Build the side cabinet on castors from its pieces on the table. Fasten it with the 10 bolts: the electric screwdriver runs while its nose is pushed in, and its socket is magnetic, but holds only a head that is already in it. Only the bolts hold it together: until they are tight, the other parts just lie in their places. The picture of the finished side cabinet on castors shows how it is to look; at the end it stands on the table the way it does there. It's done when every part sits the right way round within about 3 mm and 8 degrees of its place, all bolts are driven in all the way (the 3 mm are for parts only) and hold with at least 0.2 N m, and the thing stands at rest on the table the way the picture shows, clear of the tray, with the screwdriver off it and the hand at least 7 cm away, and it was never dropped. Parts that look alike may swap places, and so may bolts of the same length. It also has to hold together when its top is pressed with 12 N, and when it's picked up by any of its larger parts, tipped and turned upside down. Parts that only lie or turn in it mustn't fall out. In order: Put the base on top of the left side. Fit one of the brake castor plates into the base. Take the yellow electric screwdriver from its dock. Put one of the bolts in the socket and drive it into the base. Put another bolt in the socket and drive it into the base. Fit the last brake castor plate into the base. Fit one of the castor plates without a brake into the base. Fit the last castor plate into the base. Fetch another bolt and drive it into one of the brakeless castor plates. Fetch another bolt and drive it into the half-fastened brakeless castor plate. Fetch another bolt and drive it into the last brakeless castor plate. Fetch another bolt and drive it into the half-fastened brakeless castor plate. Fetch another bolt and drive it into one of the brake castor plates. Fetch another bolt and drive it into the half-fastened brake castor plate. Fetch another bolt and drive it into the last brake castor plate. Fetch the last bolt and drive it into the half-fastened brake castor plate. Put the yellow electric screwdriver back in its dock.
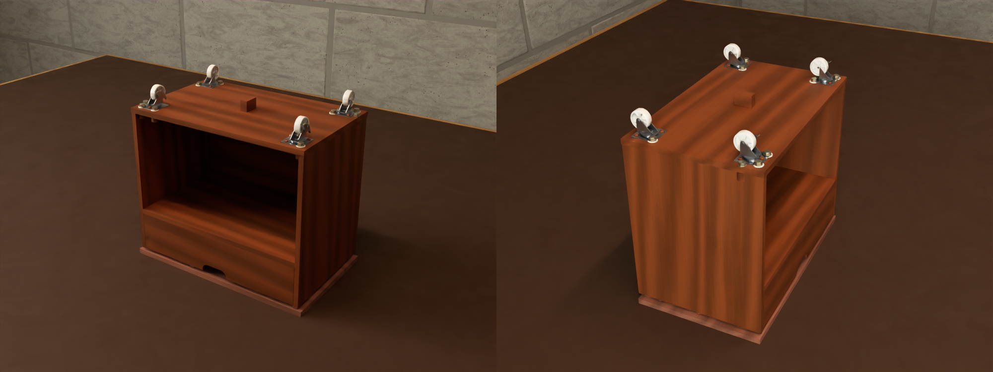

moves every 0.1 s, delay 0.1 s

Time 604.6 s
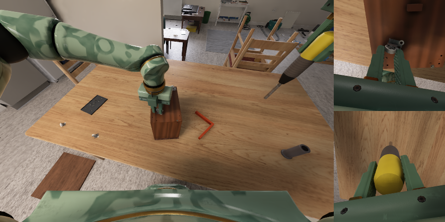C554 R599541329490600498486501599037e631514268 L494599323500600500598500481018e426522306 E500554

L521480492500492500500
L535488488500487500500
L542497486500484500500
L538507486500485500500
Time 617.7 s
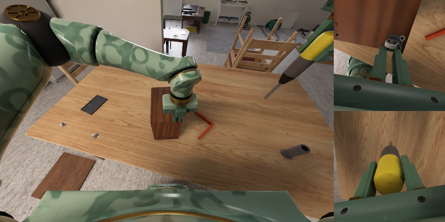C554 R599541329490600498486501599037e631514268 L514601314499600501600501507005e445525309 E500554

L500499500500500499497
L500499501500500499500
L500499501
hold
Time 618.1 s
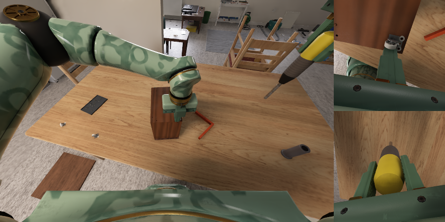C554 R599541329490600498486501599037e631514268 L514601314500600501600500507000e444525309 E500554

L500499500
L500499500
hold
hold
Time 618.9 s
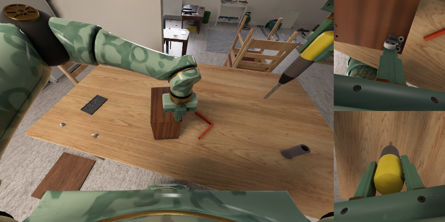C554 R599541329490600498486501599037e631514268 L514601314500600501600500507000e444524309 E500554

hold
hold
hold
hold
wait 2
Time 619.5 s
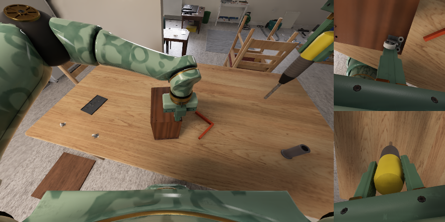C554 R599541329490600498486501599037e631514268 L514601315500600501600500507000e445525309 E500554

L500498499500500500507
L500497497
L500493497500500500516
L500489498
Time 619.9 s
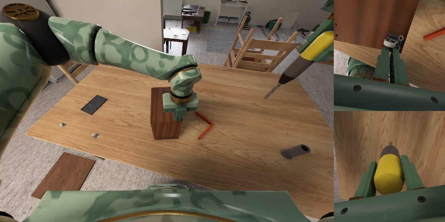C554 R599541329490600498486501599037e631514268 L514600314500600501600500507018e445524309 E500554

L500487500500500500508
L499489500
L499493500
hold
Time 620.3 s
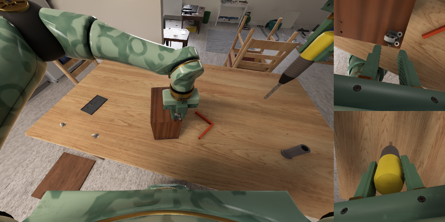C554 R599541329490600498486501599037e631514268 L514596314500600501600500507028e444522308 E500554

hold
L500499499
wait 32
L499499500500498500500
L499500500500495500500
L499500500500491500500
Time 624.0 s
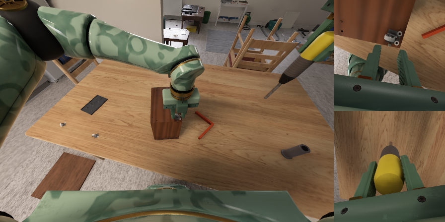C554 R599541329490600498486501599037e631514268 L514595314500600501600500508028e444521308 E500554

L500499499500486501500
L500499499500483501500
L500500499500481501500
L499500500500481501500
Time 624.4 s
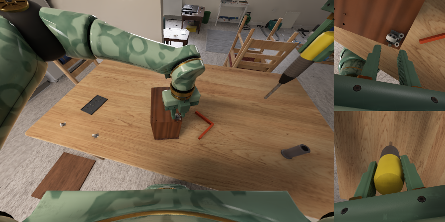C554 R599541329490600498486501599037e631514268 L514595314499600501596501526028e445522308 E500554

L499499501500481501500
L499499500500481501500
L499500500500481501500
L499500500499481501500
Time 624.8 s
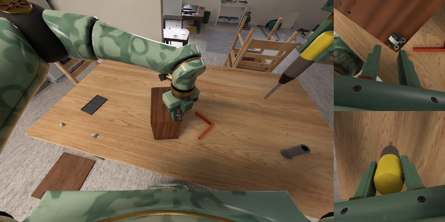C554 R599541329490600498486501599037e631514268 L514595315497600500584502555028e445523309 E500554

L499500500499482501500
L499500500500482501500
L499500499500481501500
L499500499500481500500
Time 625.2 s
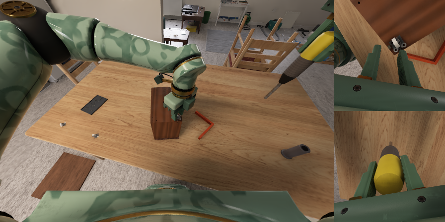C554 R599541329490600498486501599037e631514268 L513596315496600499566504575028e445524309 E500554

L499500499500481500500
L499500500500481501500
L499500500500481501500
L499500499499482501500
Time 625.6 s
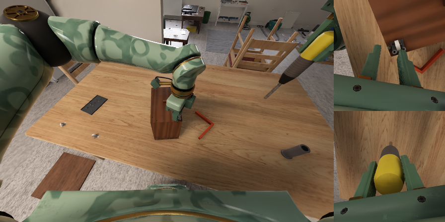C554 R599541329490600498486501599037e631514268 L513596315496600497545504589028e445525309 E500554

L499500499499482501500
L499500500500481501500
L500500500500481501500
L500499500500481501500
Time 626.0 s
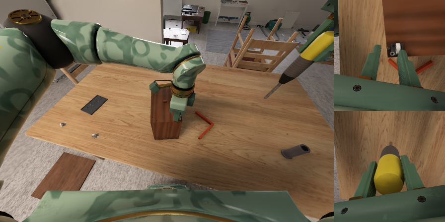C554 R599541329490600498486501599037e631514268 L512596314495600495520505598028e445526309 E500554

L499499500500481501500
L499499500500481501504
L499499500499481500500
L500499499499482500497
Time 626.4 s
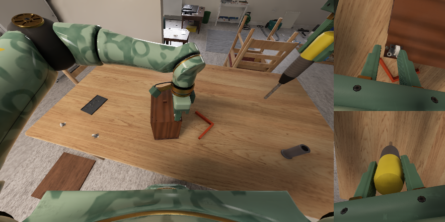C554 R599541329490600498486501599037e631514268 L512596315495600494488506599032e444528310 E500554

L499500499500482501500
L499500500500481501500
L500500499500482501500e497521502
L500500499500482501500e496548502
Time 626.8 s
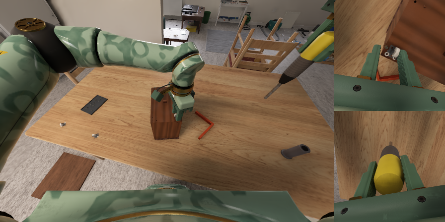C554 R599541329490600498486501599037e631514268 L512596315497600492462506592029e443532310 E500554

L500500500500481501500e498559500
L499500500500480501500e502554496
L499501499500481501500e505544494
L500501499500481501500
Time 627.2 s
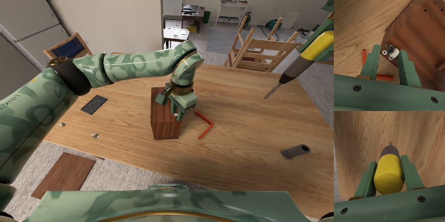C554 R599541329490600498486501599037e631514268 L512596314498600491441506581029e443549310 E500554

L499501499500481501500
L499500501499481501500
L499499501499485501500
L500499501499492501500
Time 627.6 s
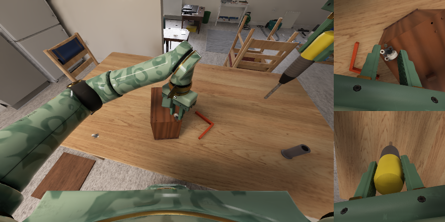C554 R599541329490600498486501599037e631514268 L512596314499599489421506561029e445562307 E500554

hold
hold
hold
hold
hold
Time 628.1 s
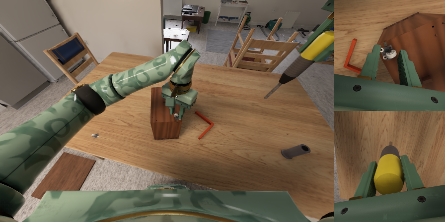C554 R599541329490600498486501599037e631514268 L512596315499599488417506556029e446564306 E500554

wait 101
L499499499501501500500
L499499499501503500500
L500499500500507499500
L500499500500514498500e497493502
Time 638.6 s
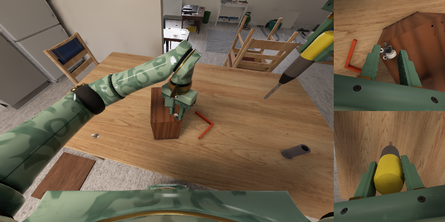C554 R599541329490600498486501599037e631514268 L512596315499599489420506560029e446563306 E500554

L500499500500520497500e495488504
L500499499500524497500
L500499499500527497500
L500499499500528496500
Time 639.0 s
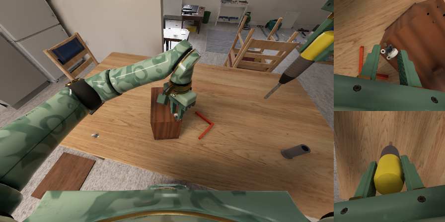C554 R599541329490600498486501599037e631514268 L512596315499599489440508579029e445560307 E500554

L500499500500529496500
L499499500500529496500
L499499500501528497500e496488502
L500499499501528497500
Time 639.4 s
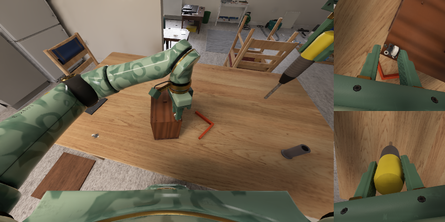C554 R599541329490600498486501599037e631514268 L512596315500599489478510597029e443557308 E500554

L500499499500528497500
L499500500500529496500
L499500501500529496500
L499499500501528496500
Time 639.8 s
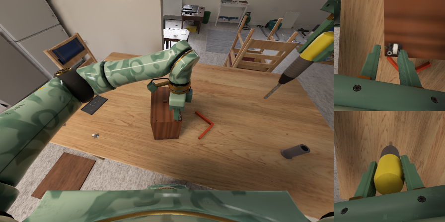C554 R599542329490600498486501599037e631514268 L512596316501599490520510598029e442553309 E500554

L499499499501528497500
L499498499501528497500
L500498499501529497500
L500499499501529496500
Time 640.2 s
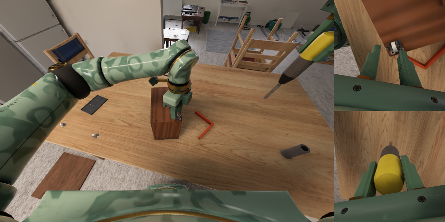C554 R599541329490600498486501599037e631514268 L512596316501600490558507581029e441550310 E500554

L500499499501528496500
L499499499501528497500
L500499499501529497500
L500499499501529497500
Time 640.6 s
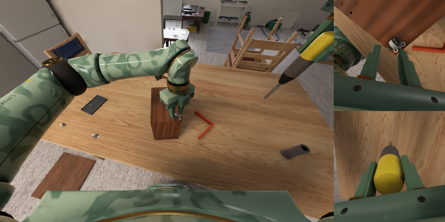C554 R599541329490600498486501599037e631514268 L513596316502600491586503551029e440547310 E500554

L500499499501528497500
L499499499501525497500
L499499499501521497500
L499499499500515498500
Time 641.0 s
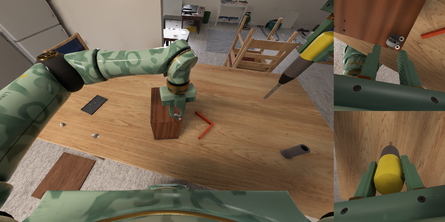C554 R599541329490600498486501599037e631514268 L513596316503600491599498515029e439544310 E500554

L500499499500509499500
L500499500500504500500
hold
hold
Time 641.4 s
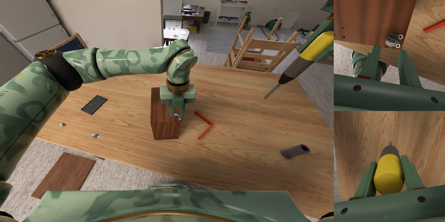C554 R599542329490600498486501599037e631514268 L513595316503600491600497503029e439543310 E500554

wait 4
L500502499
L501506499
L501510499
L500512499
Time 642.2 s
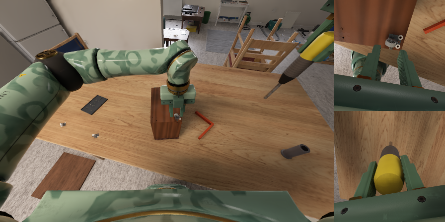C554 R599541329490600498486501599037e631514268 L513597316503600491600497503029e440543310 E500554

L500510499
L500505500500500500500
hold
hold
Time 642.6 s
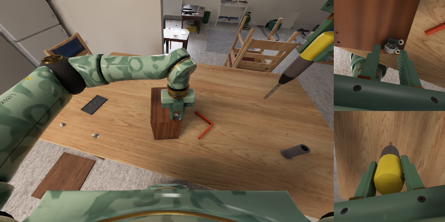C554 R599541329490600498486501599037e631514268 L513601317503600491600497503029e440546310 E500554

L500499499500500500497
hold
L499499499500500500497
hold
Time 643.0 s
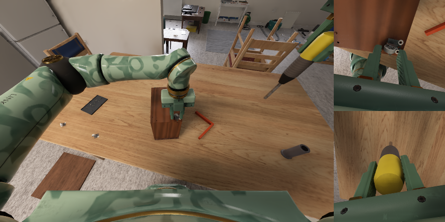C554 R599541329490600498486501599037e631514268 L514601316503599490600497503023e440546310 E500554

L500499499500500500497
hold
L500500499500500500497
hold
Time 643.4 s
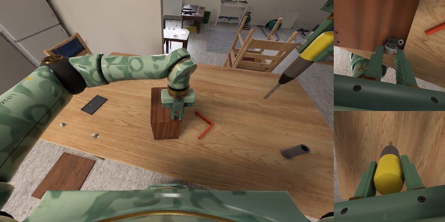C554 R599541329490600498486501599037e631514268 L514600316503599490600498503018e440546310 E500554

L500500500500500500497
hold
hold
L500499499500500500497
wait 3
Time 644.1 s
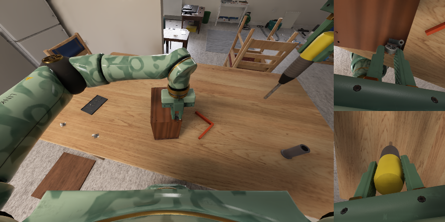C554 R599541329490600498486501599037e631514268 L514600316502599490600498503017e440546310 E500554

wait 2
L500499500502499500500
L500497499504499501500
L500496498507498501500
L500496498508497502500
L500498499506497502500
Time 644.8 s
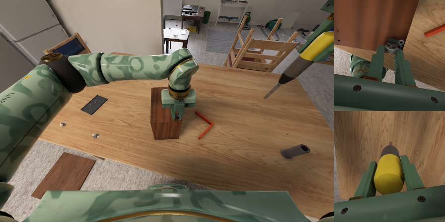C554 R599542329490600498486501599037e631514268 L514600316502600495600499505017e440544310 E500554

hold
hold
hold
hold
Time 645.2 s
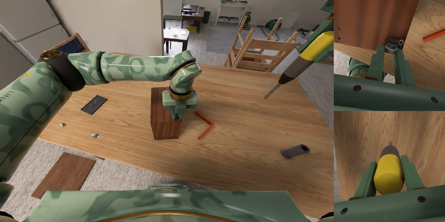C554 R599541329490600498486501599037e631514268 L514599316500600501600500507017e441543310 E500554

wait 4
L499500499501500498500
L498500500501500497500
L498501500
hold
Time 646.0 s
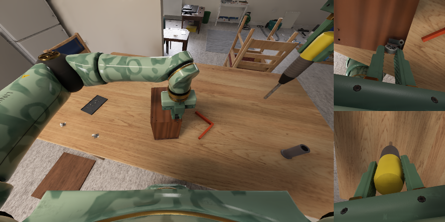C554 R599541329490600498486501599037e631514268 L513599316502600502600498507017e440544310 E500554

L500501499
L500501499
L499501499
L498501499
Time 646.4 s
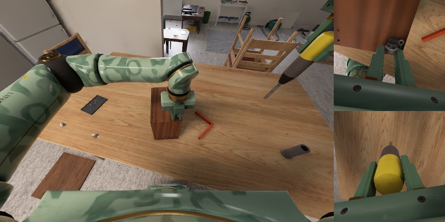C554 R599542329490600498486501599037e631514268 L513600316502600501600498507017e439544310 E500554

L499501499
L500502499
L500499499
hold
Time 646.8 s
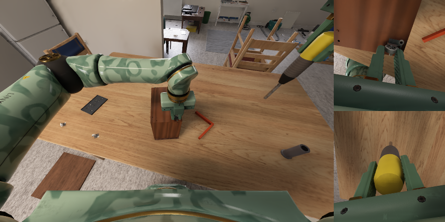C554 R599541329490600498486501599037e631514268 L513601316502600502600497507018e439545310 E500554

hold
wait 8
L500500498
hold
hold
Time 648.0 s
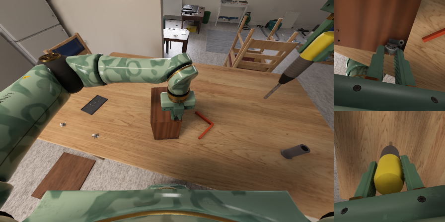C554 R599541329490600498486501599037e631514268 L513600316502600501600498507017e439545310 E500554

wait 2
L500500499
hold
L500500500
L500500500
hold
L499501500
hold
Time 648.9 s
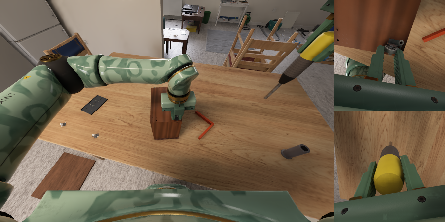C554 R599541329490600498486501599037e631514268 L513601316502600501600498507017e440545310 E500554

L499500499
hold
hold
hold
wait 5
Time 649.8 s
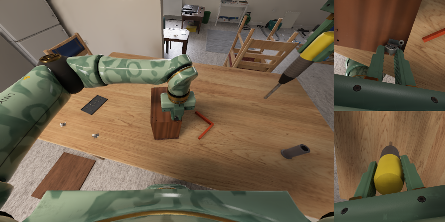C554 R599541329490600498486501599037e631514268 L513601316502600502600497507017e439545310 E500554

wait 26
L499500500
L500501500
hold
L499502500
hold
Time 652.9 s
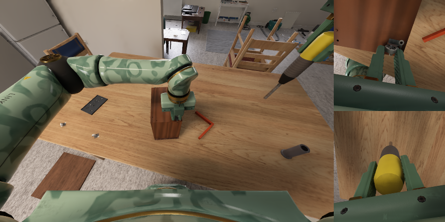C554 R599541329490600498486501599037e631514268 L513601316503600502600497507017e439545310 E500554

L499502500
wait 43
L498502500
hold
hold
L499503500
hold
hold
hold
hold
hold
hold
hold
hold
hold
hold
hold
hold
hold
hold
hold
hold
hold
hold
hold
hold
hold
hold
hold
hold
hold
hold
hold
hold
hold
hold
hold
hold
hold
hold
hold
hold
hold
hold
hold
hold
L500502499
L500501499500500500511
hold
hold
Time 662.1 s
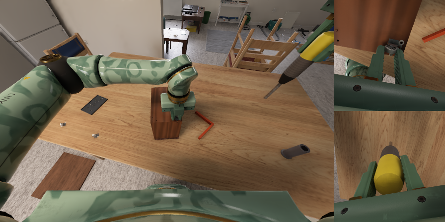C554 R599541329490600498486501599037e631514268 L513601316503600502600497507026e439545310 E500554

hold
L499497499
L499492499
L500487499
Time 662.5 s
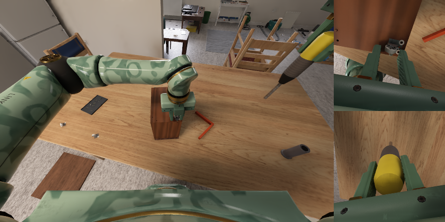C554 R599541329490600498486501599037e631514268 L513601316503600502600497507028e439545310 E500554

L500485500
L500488500
L500493500
hold
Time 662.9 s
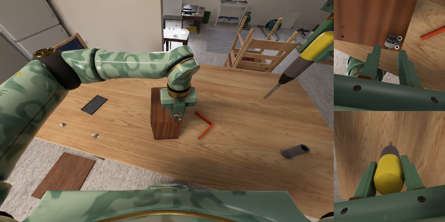C554 R599541329490600498486501599037e631514268 L513596316503600502600497507028e439542310 E500554

hold
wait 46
L497498499
L492495499500502500504
L482488499501505500500
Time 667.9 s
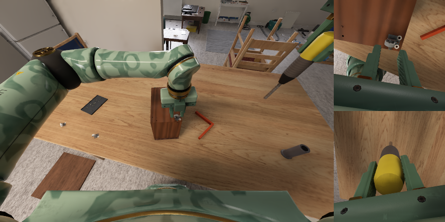C554 R599542329490600498486501599037e631514268 L513595316503600502600497507028e439542310 E500554

L471481499501508500500
L461477499500511500500
L455478499500513501500
L451483499500514501500
